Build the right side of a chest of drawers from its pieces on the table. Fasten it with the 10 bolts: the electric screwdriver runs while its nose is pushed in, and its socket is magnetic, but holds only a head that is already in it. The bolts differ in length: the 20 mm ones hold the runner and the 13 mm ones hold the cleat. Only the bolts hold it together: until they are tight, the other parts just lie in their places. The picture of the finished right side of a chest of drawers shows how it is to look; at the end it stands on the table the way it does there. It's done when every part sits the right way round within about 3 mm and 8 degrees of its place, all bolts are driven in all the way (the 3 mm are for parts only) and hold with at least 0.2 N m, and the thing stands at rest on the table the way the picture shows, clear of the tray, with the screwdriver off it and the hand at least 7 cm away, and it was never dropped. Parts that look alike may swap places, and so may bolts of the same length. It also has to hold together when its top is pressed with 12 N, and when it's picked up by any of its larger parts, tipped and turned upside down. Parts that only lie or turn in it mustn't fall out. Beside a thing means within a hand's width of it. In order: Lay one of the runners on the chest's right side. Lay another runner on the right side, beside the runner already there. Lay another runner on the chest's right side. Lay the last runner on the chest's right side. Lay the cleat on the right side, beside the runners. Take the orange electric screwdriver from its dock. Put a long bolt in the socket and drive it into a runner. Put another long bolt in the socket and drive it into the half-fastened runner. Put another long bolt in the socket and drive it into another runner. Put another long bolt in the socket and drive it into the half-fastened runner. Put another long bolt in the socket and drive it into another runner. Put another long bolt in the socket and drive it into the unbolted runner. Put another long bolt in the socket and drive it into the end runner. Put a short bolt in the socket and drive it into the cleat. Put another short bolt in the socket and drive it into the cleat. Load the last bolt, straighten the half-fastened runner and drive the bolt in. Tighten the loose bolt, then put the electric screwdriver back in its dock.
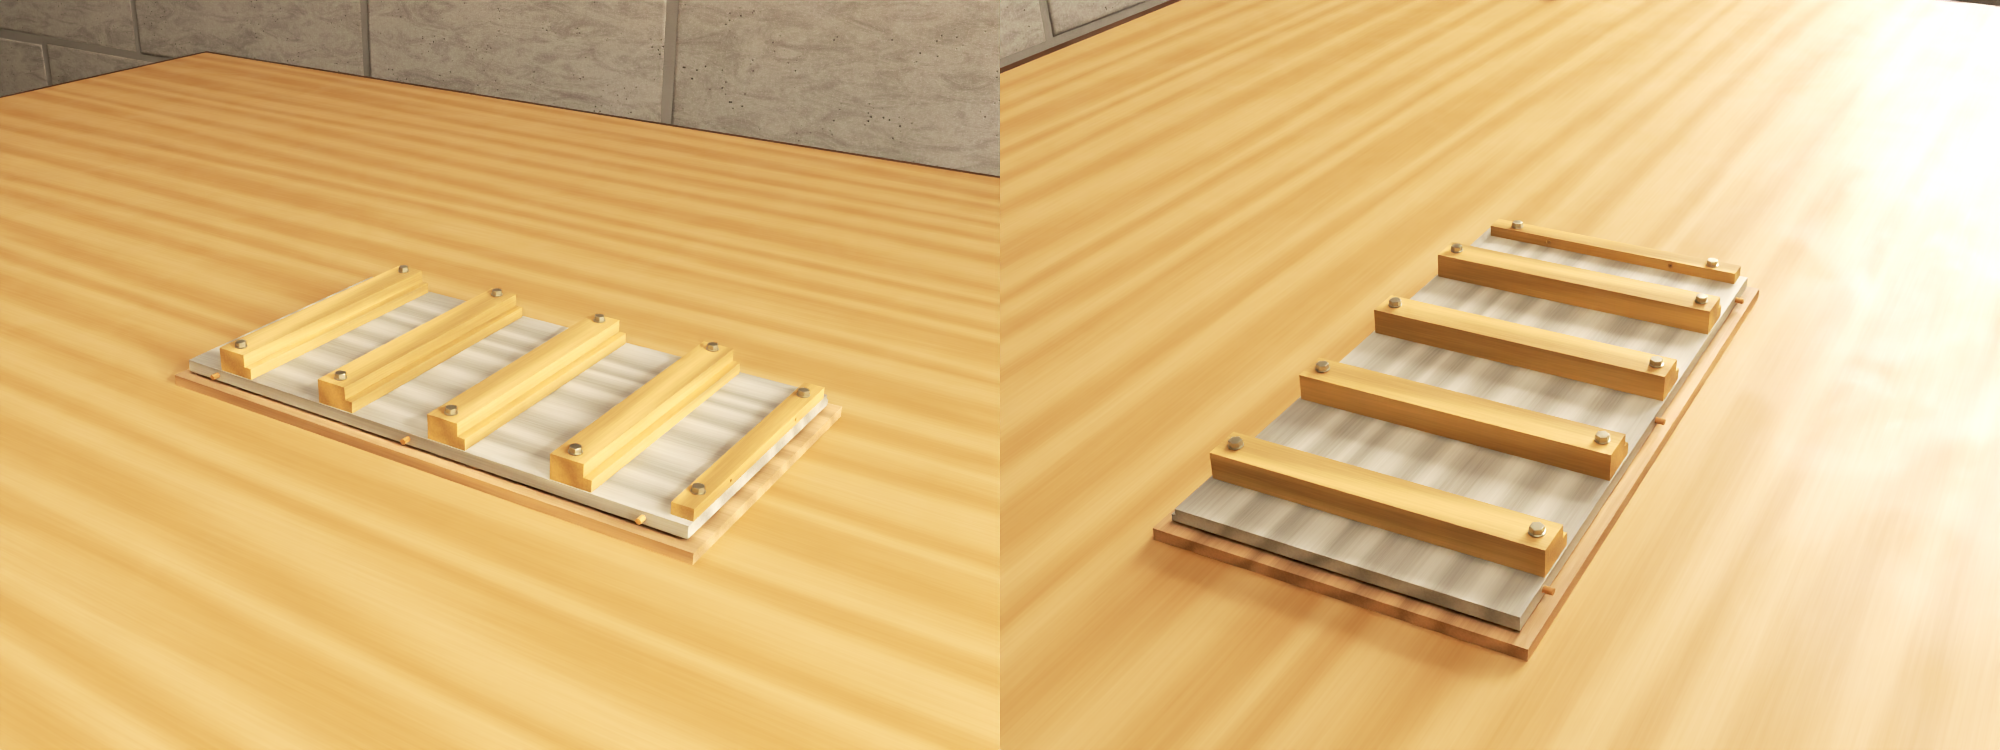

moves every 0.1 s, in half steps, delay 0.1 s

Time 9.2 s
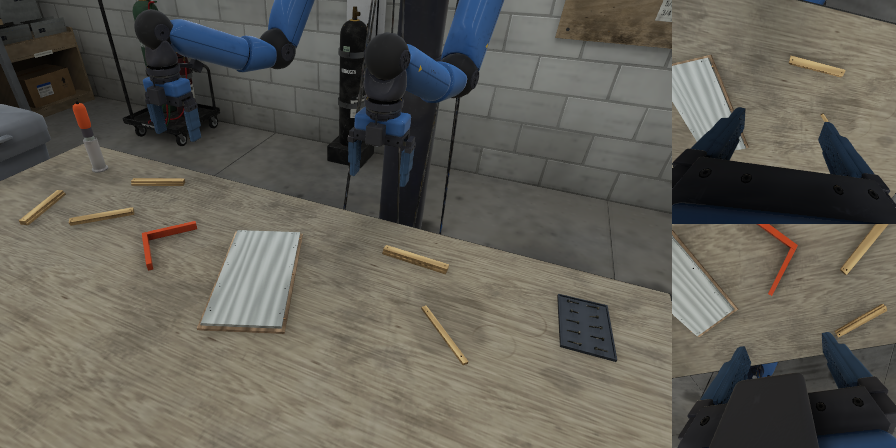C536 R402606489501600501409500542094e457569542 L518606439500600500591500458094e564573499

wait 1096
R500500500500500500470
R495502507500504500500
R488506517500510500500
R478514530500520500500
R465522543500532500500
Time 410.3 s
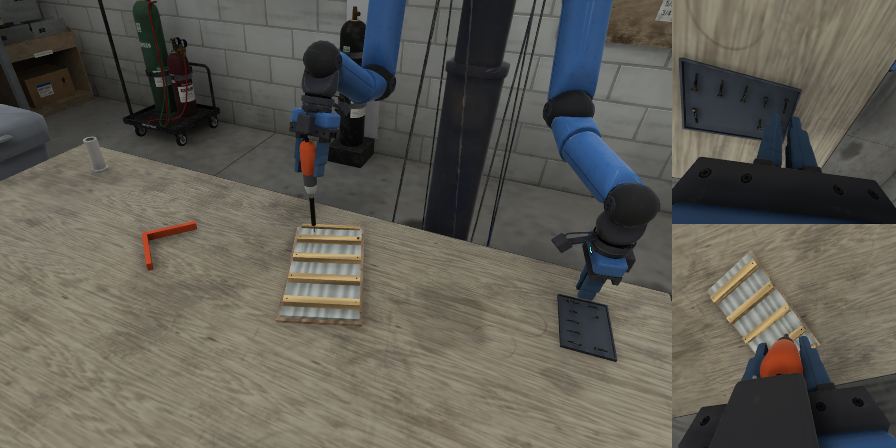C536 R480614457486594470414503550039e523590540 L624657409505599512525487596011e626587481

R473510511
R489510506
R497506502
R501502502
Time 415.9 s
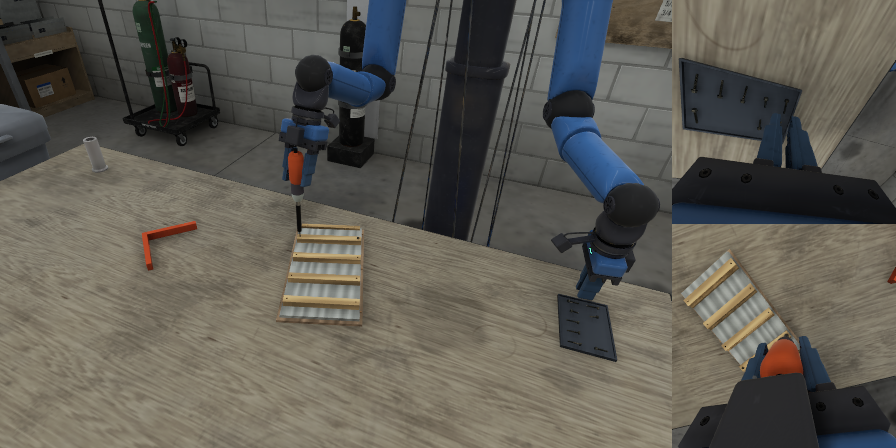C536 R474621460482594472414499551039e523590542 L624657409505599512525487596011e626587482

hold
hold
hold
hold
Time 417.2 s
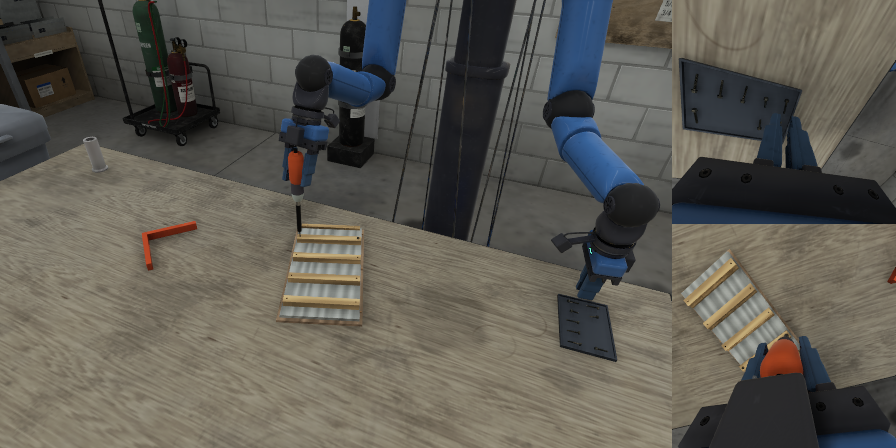C536 R474621460482594472414499551039e523590542 L624657409505599512525487596011e626587482

hold
hold
hold
hold
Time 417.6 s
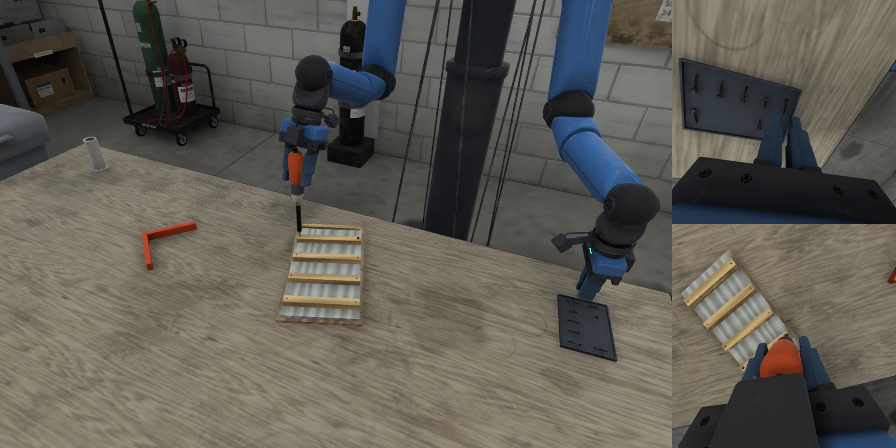C536 R474621460482594472414499551039e523590542 L624657409505599512525487596011e626587482

hold
hold
hold
hold
hold
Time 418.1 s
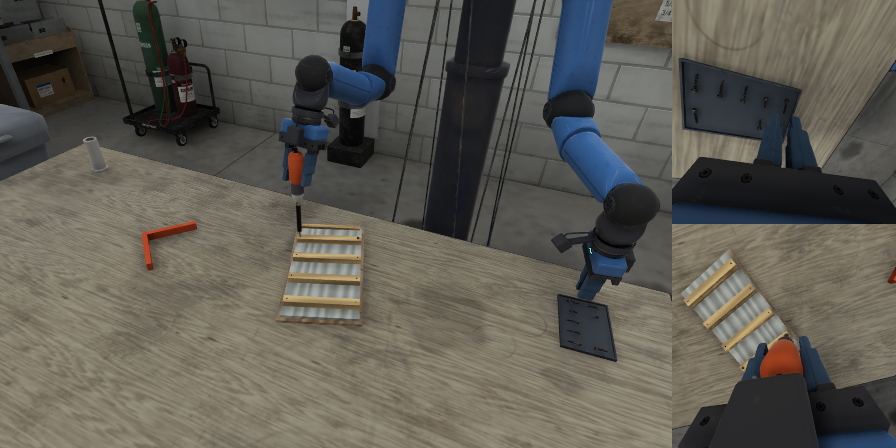C536 R474621460482594472414499551039e523590542 L624657409505599512525487596011e626587482

hold
hold
hold
hold
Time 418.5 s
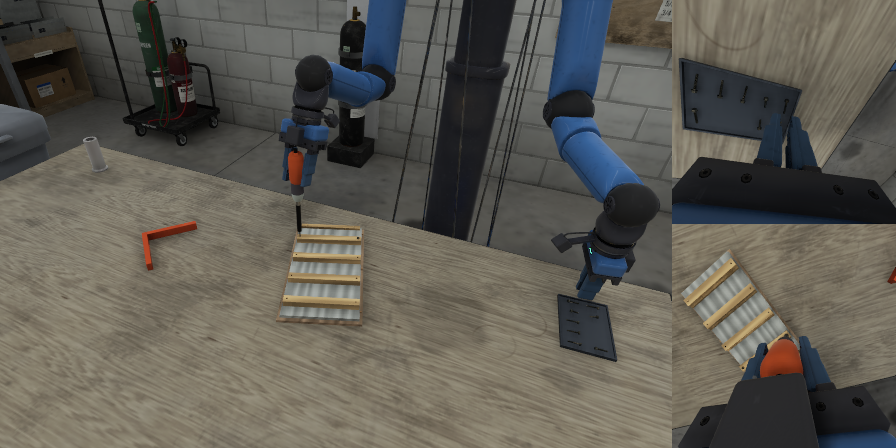C536 R474621460482594472414499551039e523590542 L624657409505599512525487596011e626587482

hold
hold
hold
hold
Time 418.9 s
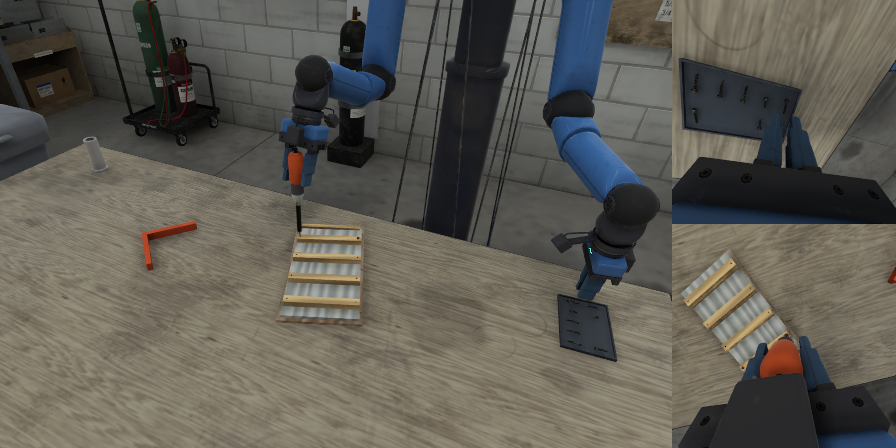C536 R474621460482594472414499551039e523590542 L624657409505599512525487596011e626587482

hold
hold
hold
hold
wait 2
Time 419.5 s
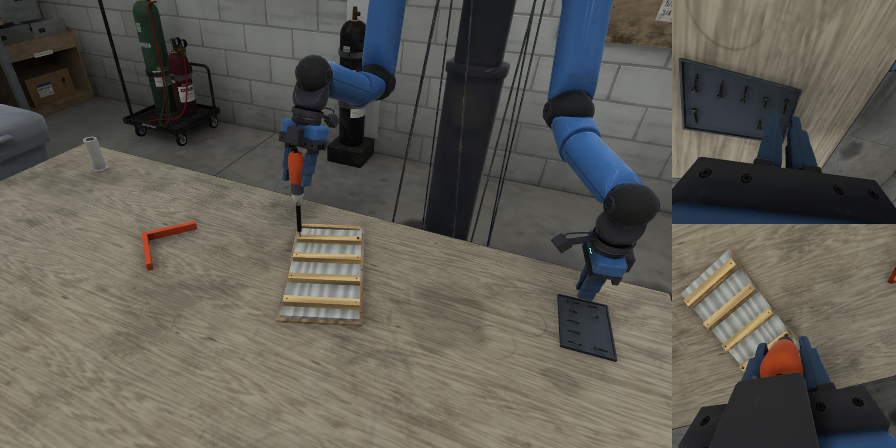C536 R474621460482594472414499551039e523590542 L624657409505599512525487596011e626587482

hold
hold
hold
hold
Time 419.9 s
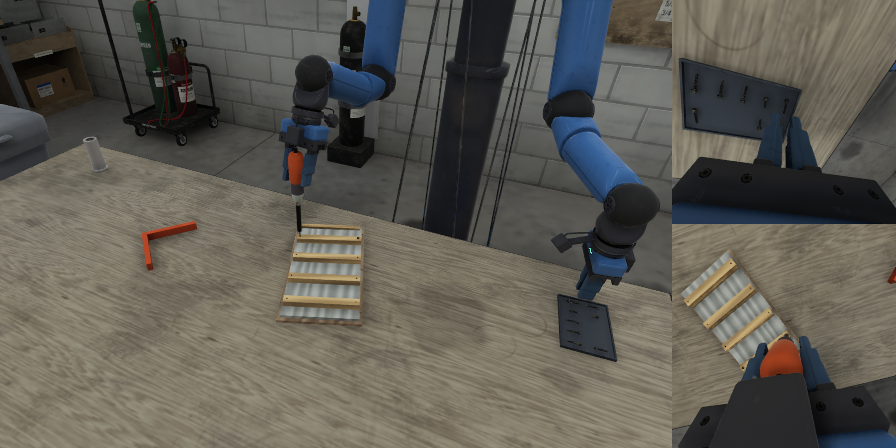C536 R474621460482594472414499551039e523590542 L624657409505599512525487596011e626587482

hold
hold
hold
hold
hold
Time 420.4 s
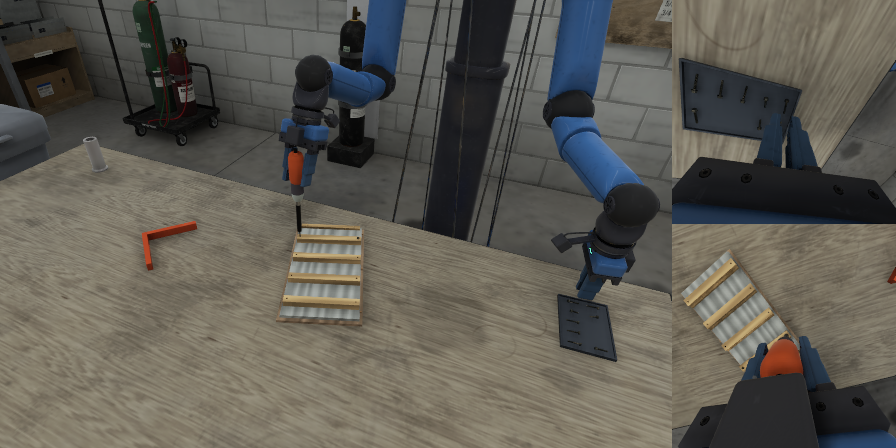C536 R474621460482594472414499551039e523590542 L624657409505599512525487596011e626587482

hold
hold
hold
hold
